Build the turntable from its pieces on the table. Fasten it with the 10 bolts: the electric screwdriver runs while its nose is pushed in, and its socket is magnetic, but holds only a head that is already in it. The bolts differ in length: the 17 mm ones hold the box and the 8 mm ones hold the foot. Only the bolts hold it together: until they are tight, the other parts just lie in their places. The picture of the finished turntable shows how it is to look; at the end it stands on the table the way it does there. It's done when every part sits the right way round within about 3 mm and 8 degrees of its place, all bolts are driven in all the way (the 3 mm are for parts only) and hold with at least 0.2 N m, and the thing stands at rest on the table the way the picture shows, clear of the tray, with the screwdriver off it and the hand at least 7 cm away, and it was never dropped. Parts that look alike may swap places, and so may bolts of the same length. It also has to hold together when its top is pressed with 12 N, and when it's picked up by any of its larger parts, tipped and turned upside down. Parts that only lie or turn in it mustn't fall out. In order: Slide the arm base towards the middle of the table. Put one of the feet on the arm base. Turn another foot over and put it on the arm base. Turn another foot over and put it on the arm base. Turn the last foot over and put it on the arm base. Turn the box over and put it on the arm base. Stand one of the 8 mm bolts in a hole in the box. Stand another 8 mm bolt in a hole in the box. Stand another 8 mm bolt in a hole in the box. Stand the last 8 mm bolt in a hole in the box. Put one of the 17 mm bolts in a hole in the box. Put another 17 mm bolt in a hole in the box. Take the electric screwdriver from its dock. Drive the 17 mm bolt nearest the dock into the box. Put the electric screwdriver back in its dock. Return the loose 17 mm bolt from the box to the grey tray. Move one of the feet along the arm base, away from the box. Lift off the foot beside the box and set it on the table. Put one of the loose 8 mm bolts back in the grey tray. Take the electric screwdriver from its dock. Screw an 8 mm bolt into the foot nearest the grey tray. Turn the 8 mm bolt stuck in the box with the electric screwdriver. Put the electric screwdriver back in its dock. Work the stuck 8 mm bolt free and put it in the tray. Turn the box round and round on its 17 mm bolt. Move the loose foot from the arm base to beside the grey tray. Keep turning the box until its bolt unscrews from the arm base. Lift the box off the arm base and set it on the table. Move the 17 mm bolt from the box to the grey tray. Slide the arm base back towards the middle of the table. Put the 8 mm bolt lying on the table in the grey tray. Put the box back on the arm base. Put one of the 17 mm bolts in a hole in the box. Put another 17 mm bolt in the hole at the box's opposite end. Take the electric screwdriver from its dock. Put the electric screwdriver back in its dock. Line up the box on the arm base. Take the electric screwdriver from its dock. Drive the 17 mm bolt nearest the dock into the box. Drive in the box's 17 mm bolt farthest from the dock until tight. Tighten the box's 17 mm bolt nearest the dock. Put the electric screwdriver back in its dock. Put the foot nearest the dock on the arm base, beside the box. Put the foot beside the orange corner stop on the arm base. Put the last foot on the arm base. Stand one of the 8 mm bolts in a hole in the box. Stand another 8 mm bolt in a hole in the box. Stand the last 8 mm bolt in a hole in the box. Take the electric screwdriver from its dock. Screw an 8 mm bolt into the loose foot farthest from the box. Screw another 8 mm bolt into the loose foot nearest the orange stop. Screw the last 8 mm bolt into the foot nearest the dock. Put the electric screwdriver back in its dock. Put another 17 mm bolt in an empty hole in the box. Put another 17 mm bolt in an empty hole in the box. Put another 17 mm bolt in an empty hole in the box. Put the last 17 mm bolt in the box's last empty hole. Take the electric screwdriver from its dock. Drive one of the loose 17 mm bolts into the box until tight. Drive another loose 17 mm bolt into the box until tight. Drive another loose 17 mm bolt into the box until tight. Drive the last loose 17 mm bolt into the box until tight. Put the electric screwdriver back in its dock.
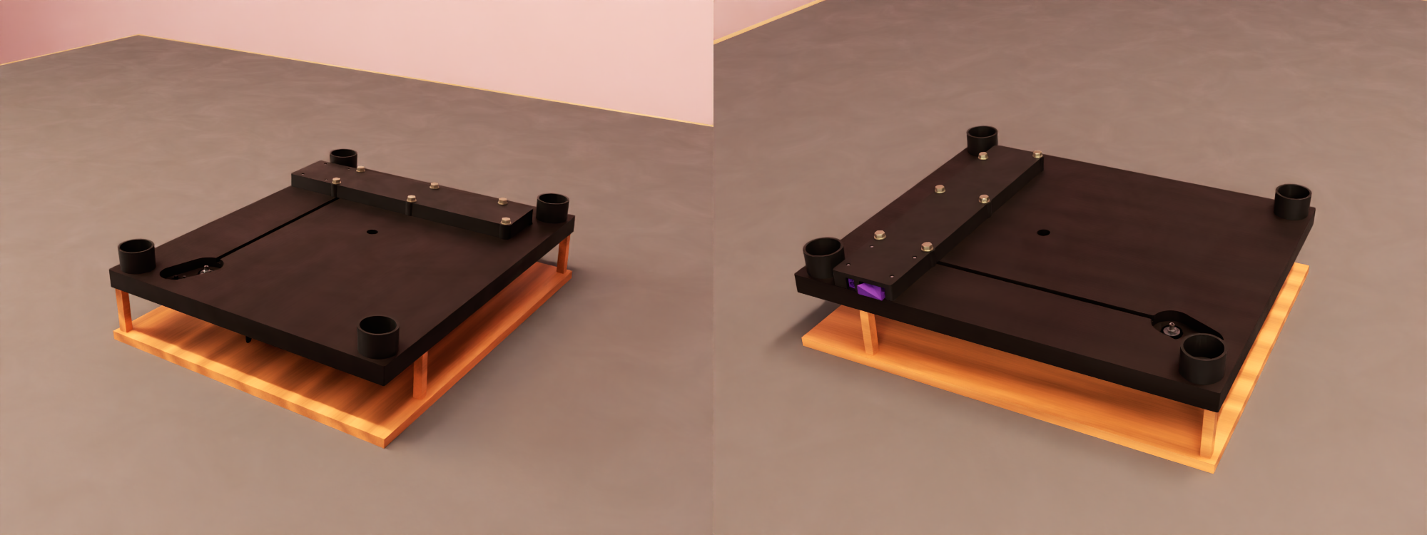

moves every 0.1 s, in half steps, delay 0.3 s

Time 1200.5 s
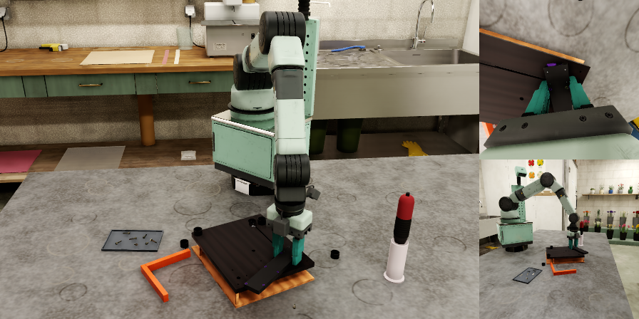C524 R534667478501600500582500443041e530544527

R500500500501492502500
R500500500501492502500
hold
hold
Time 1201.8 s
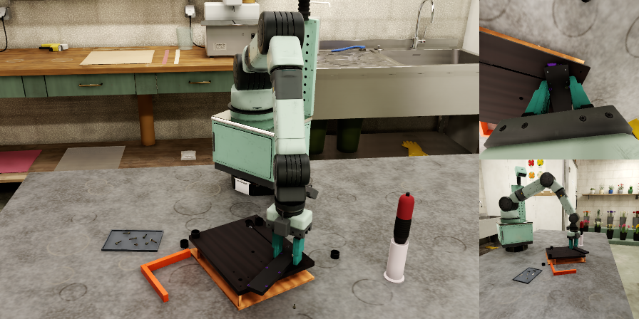C524 R534667478501600500586499449041e529544527

hold
hold
hold
hold
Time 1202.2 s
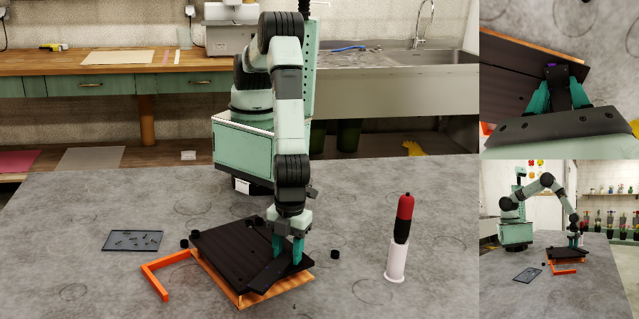C524 R534667478501600500586500449041e529544527

hold
hold
hold
hold
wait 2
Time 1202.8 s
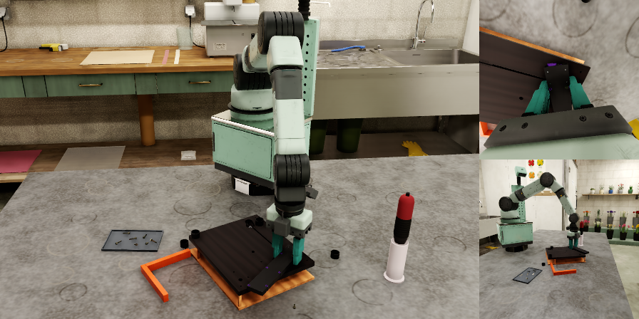C524 R534667478501600500586499449041e529544527

hold
hold
hold
hold
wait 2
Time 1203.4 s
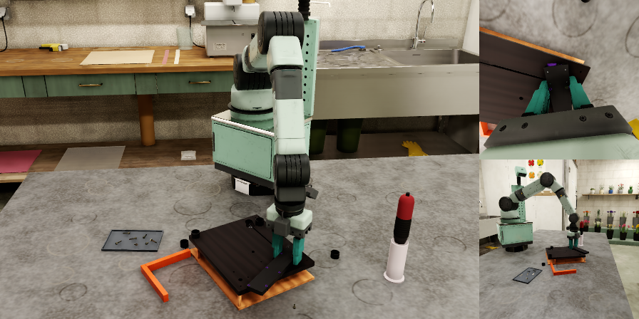C524 R534667478501600500586499449041e529544527

hold
hold
hold
hold
hold
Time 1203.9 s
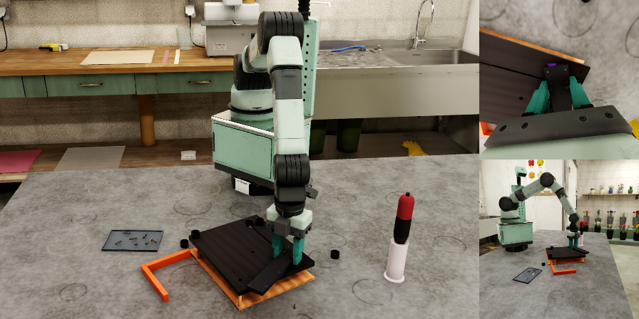C524 R534667478501600500586499449041e529544527

hold
hold
hold
hold
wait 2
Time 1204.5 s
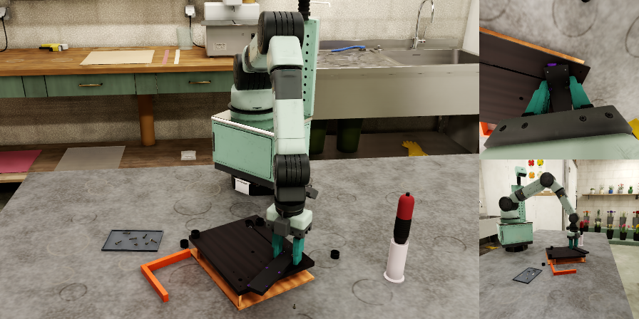C524 R534667478501600500586499449041e529544527

hold
hold
hold
hold
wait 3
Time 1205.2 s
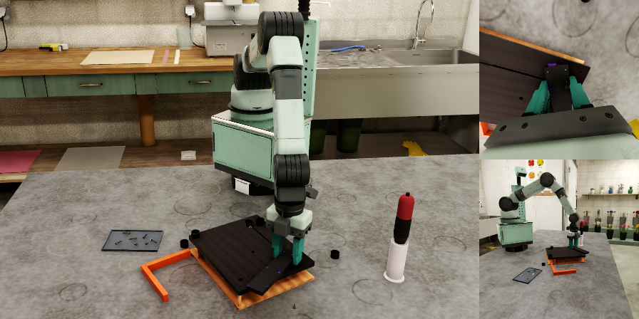C524 R534667478501600500586499449041e529544527

hold
hold
hold
hold
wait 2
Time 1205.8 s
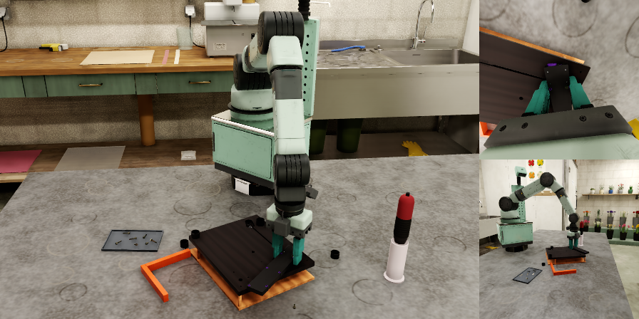C524 R534667478501600500586499449041e529544527

hold
hold
hold
hold
hold
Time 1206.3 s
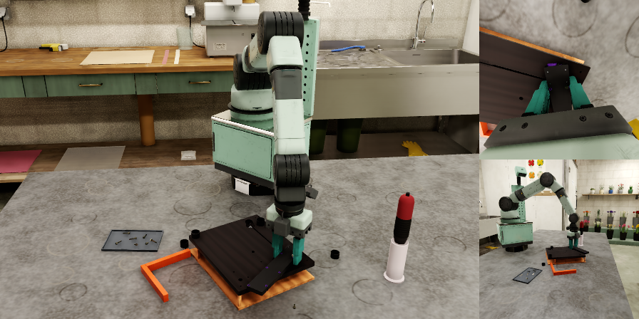C524 R534667478501600500586499449041e529544527

hold
hold
hold
hold
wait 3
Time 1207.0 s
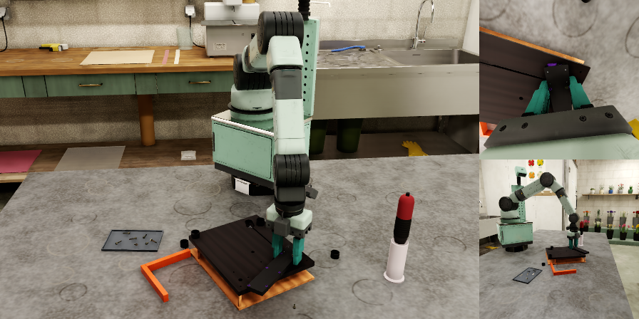C524 R534667478501600500586500449041e529544527

hold
hold
hold
hold
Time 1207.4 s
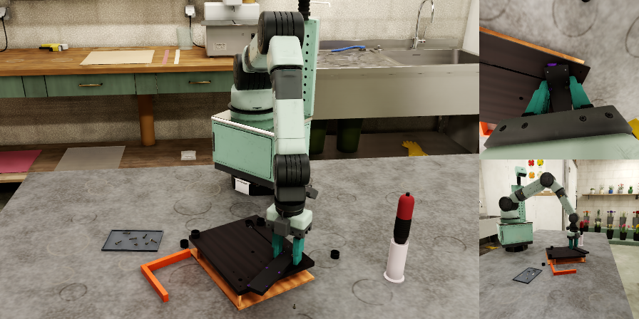C524 R534667478501600500586500449041e529544527

hold
hold
hold
hold
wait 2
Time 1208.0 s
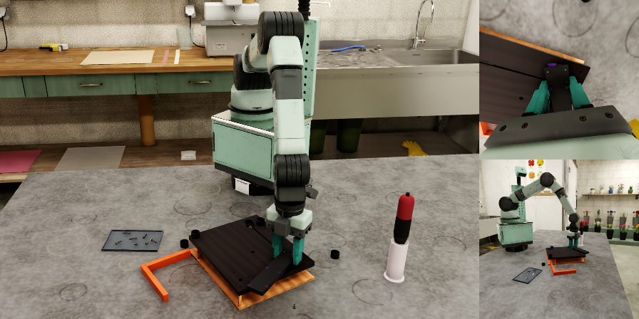C524 R534667478501600500586499449041e529544527

hold
hold
hold
hold
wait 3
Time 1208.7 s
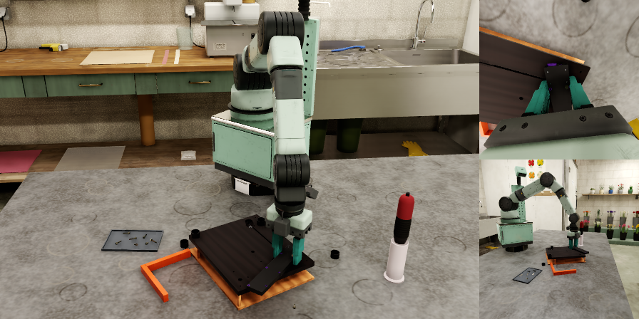C524 R534667478501600500586499449041e529544527

hold
hold
hold
hold
hold
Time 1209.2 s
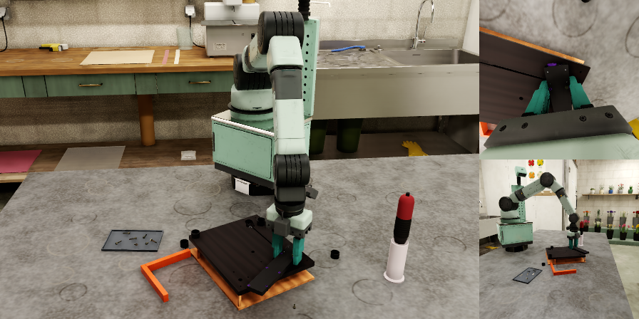C524 R534667478501600500586499449041e529544527

hold
R500500500501498502500
R500500500501496502500
R500500500501494502500
R497500499501494502500
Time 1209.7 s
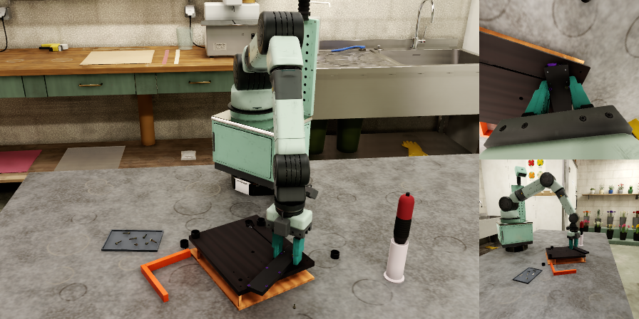C524 R534667478501600500586499449041e529544527

R497502499501492502500
R497500499501492502500
R497502499501492502500
R498500501501492502500
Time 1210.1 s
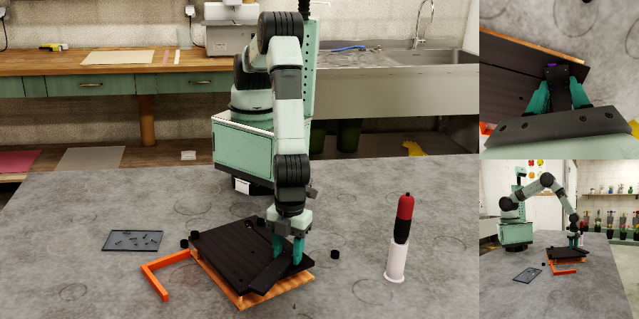C524 R534667477501600500587499451041e529544527

hold
hold
hold
hold
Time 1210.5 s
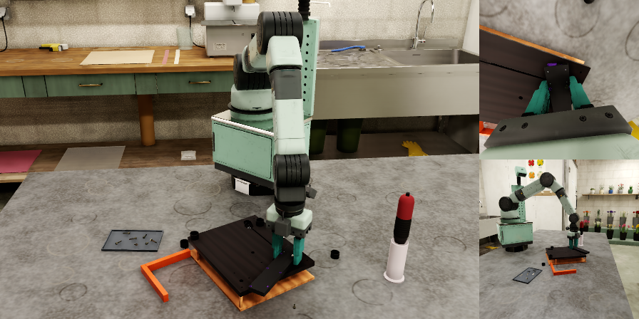C524 R534667477501600500588499453041e528544527

hold
hold
hold
hold
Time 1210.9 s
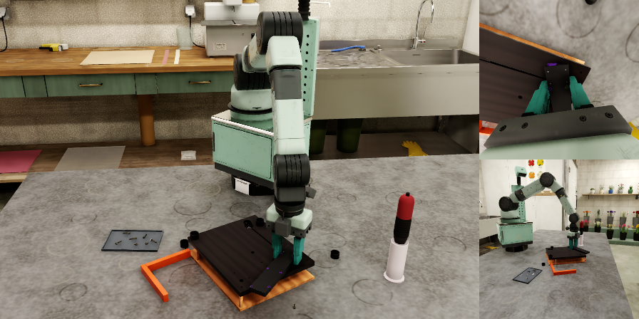C524 R534667477501600500589499454041e528544527

hold
hold
hold
hold
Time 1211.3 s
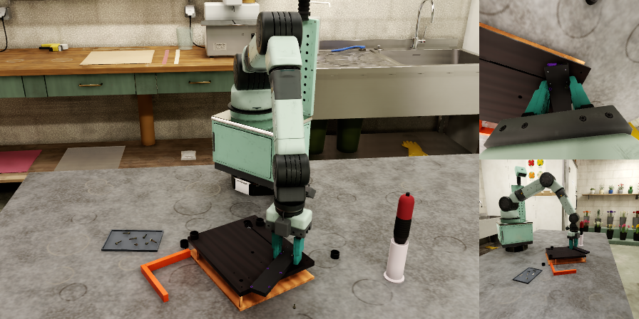C524 R534667477501600500589499454041e528544527

hold
hold
hold
hold
R500500500501500502500
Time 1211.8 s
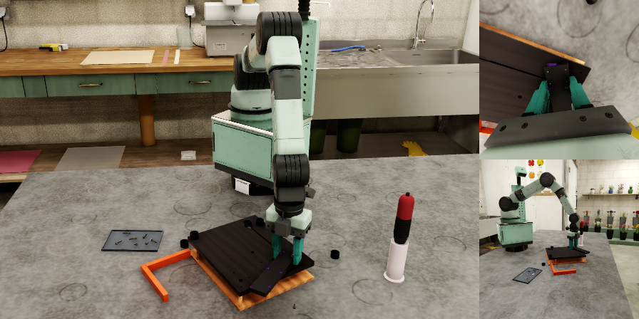C524 R534667477501600500589499455041e528544527

R499500498501496502500
hold
R499502498501494502500
R499502498501492502500
R499502498501490502500
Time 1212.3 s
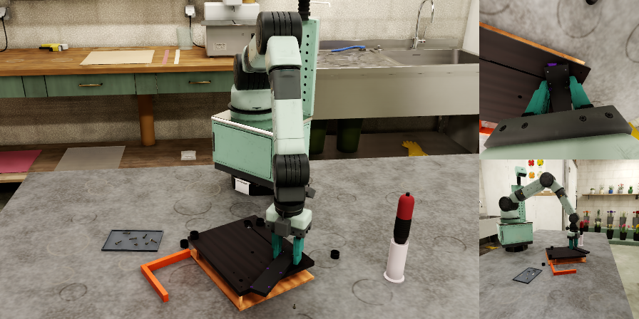C524 R534667477501600500589499455041e528544527

hold
R499502498499490503500
hold
hold
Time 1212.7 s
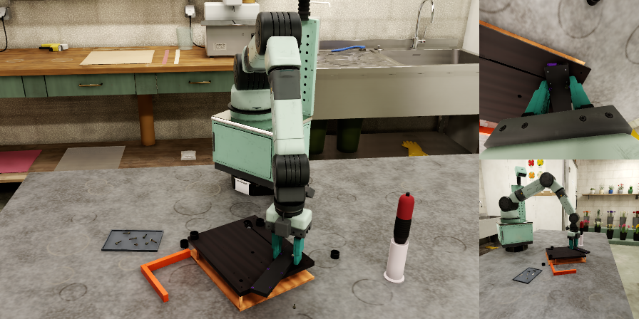C524 R534667477501600501590499457041e527544527

hold
hold
R498500501501496502500
hold
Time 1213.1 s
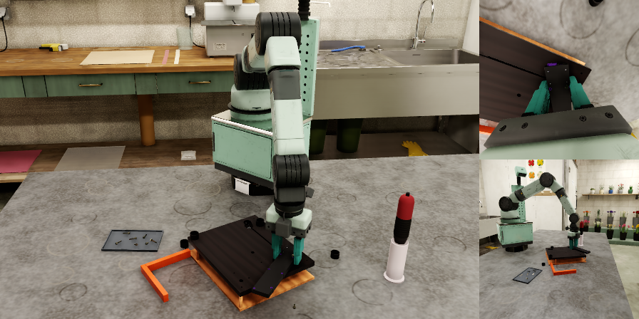C524 R534667477501600501591499459041e527544527

hold
hold
hold
hold
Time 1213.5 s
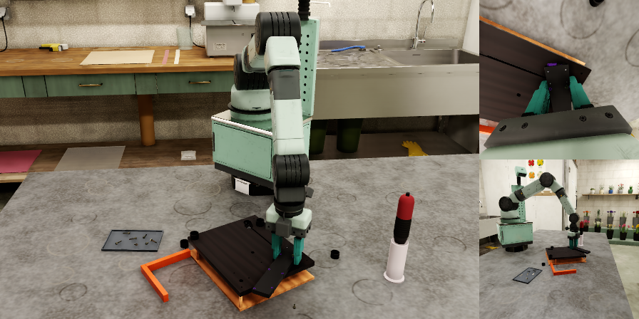C524 R534667477501600500592499460041e527544527

hold
hold
hold
hold
hold
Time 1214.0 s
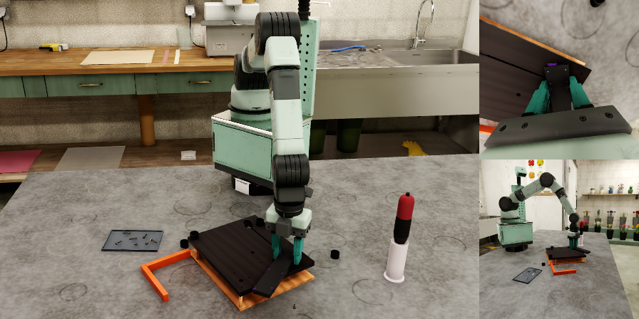C524 R534667477501600501592499460041e527544527

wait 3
R499500498501498502500
R499502498501496502500
R499500498499494503500
R499500498499492503500
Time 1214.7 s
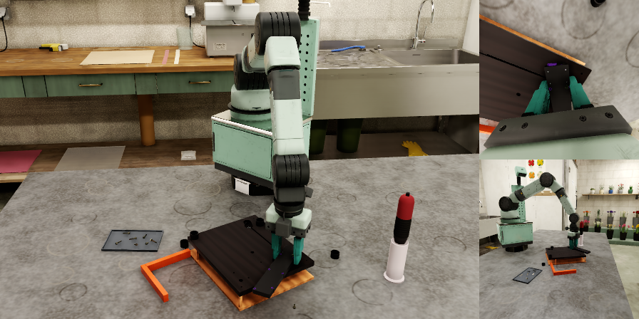C524 R534667477501600501592499461041e527544527

R499502498501490502500
R499502498501490502500
R499500498501490502500
R499500498499490503500
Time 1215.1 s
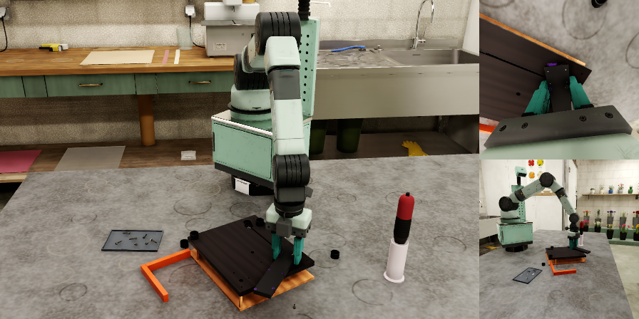C524 R534667477501600501593499462041e527544527

R499500498499490503500
hold
hold
hold
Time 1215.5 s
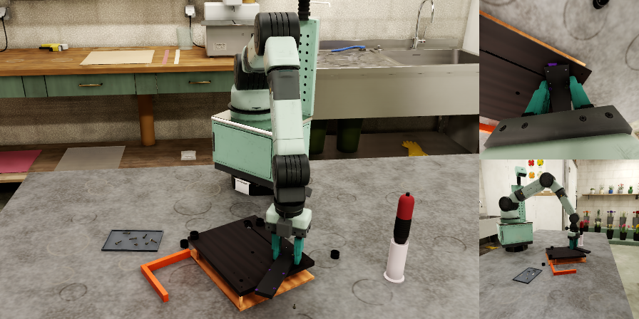C524 R534667477501600501593499465041e527544526

hold
hold
hold
hold
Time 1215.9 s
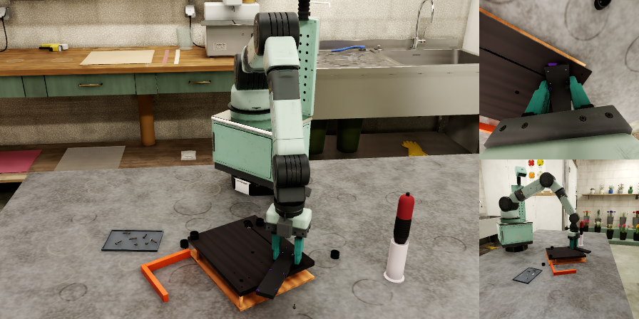C524 R534667477501600501594499466041e526544526

hold
hold
hold
hold
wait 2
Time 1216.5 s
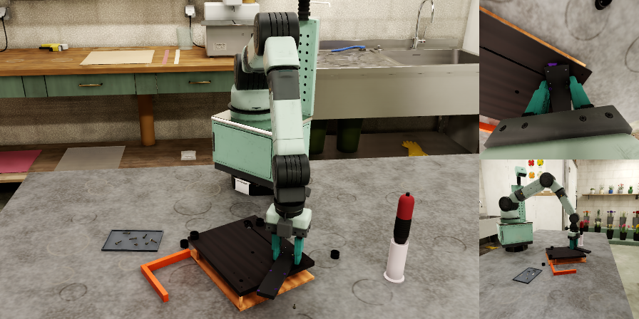C524 R534667477501600500594499467041e526544526

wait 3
R498500501501498502500
R498500501501496502500
R500500500501494502500
hold
R499500498499492503500
R499500498499490503500
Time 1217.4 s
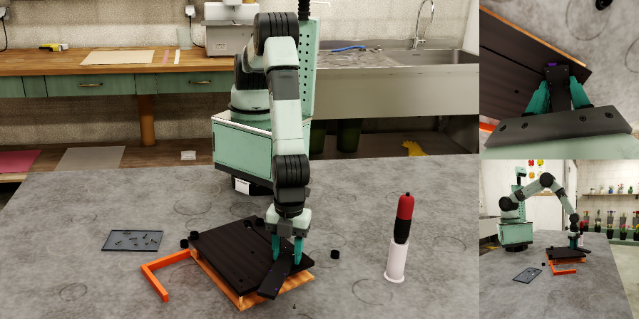C524 R534667477501600501595499468041e526544526

R497500499499490503500
R497500499499490503500
R497500499499490503500
hold
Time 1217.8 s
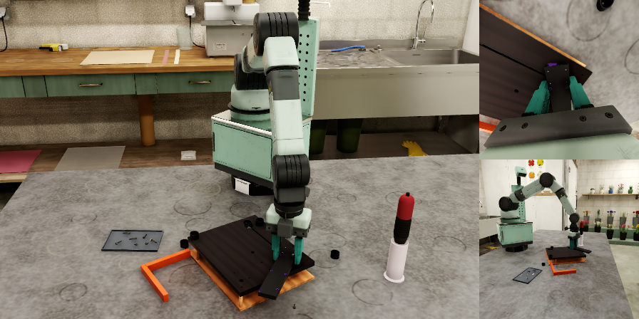C524 R534667477501600501595499470041e526544526

hold
hold
hold
hold
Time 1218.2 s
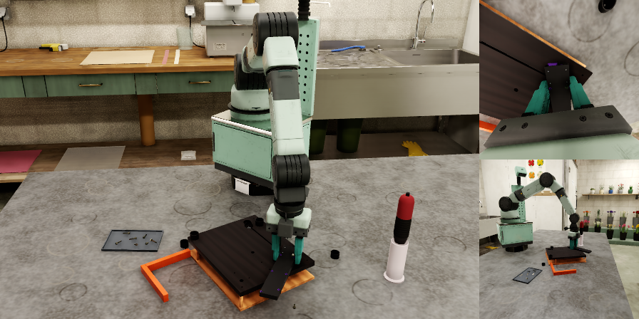C524 R534667477501600501596499472041e526544526

hold
hold
hold
hold
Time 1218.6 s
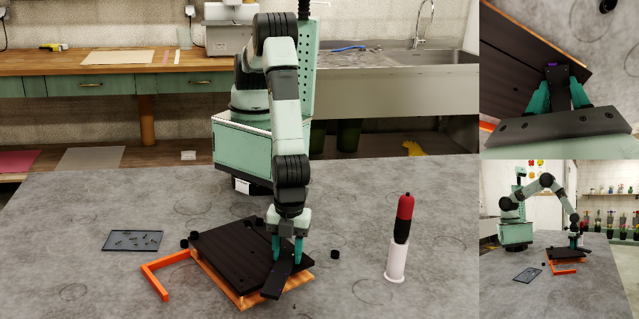C524 R534667477501600501596499473041e526544526

hold
hold
hold
hold
hold
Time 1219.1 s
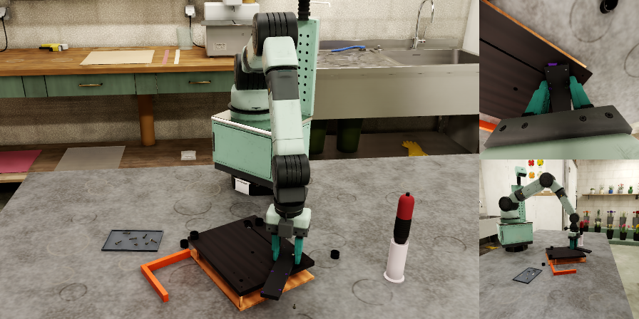C524 R534667477501600501597499474041e525544526

hold
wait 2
R500500500501496502500
R499500498501494502500
R499500498501492502500
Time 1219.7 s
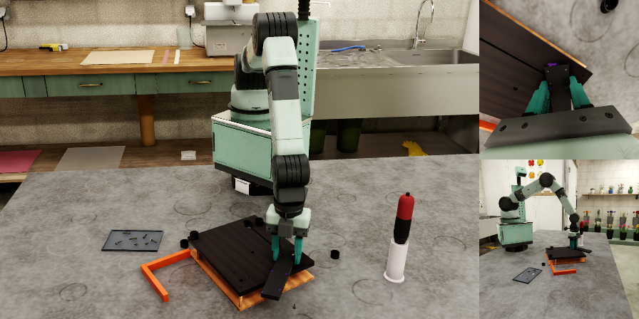C524 R534667477501600500597499474041e525544526

hold
R499500498499490503500
R499500498499490503500
R499500498499490503500
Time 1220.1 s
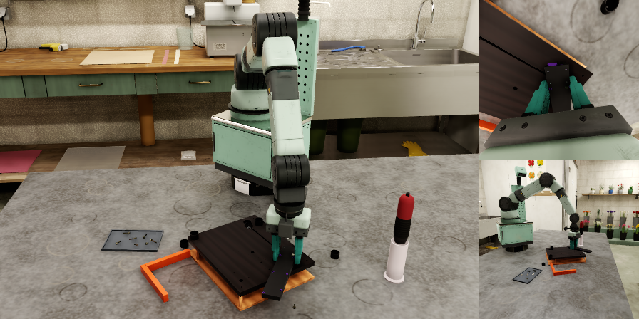C524 R534667477501600501597499475041e525544526

R497500499501490502500
hold
hold
hold
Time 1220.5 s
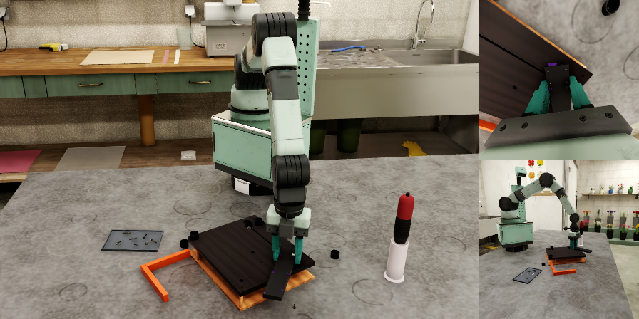C524 R534667477501600501597499478041e525544526

R497502499499496503500
hold
hold
hold
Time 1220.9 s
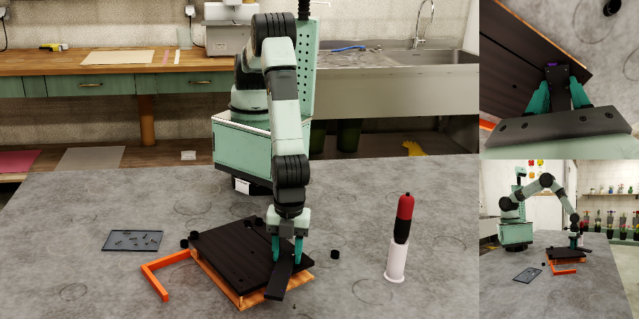C524 R534667477501600501598499479041e525544526

hold
hold
hold
hold
hold
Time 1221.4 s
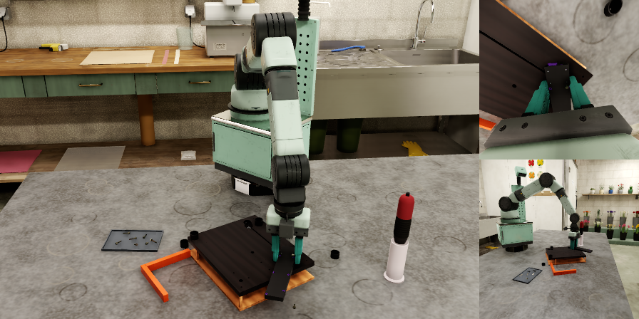C524 R534667477501600501598499480041e525544526

hold
hold
hold
hold
hold
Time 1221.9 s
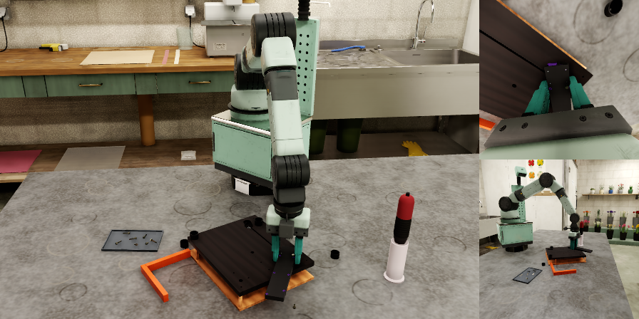C524 R533667477501600501598499481041e524544526

hold
hold
hold
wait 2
R500500500
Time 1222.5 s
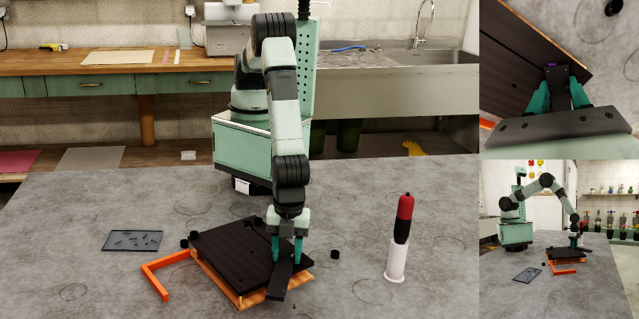C524 R533667477501600501598499481041e525544526

hold
hold
hold
hold
hold
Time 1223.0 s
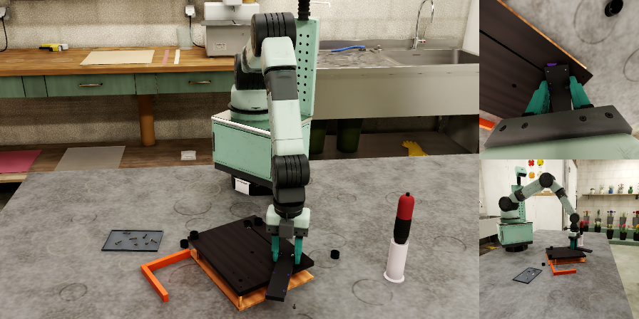C524 R533667477501600501598499481041e525544526

hold
hold
hold
hold
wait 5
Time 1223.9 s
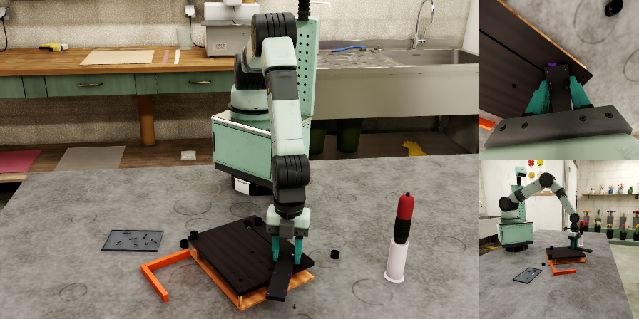C524 R533667477501600501598499481041e525544526

hold
hold
hold
hold
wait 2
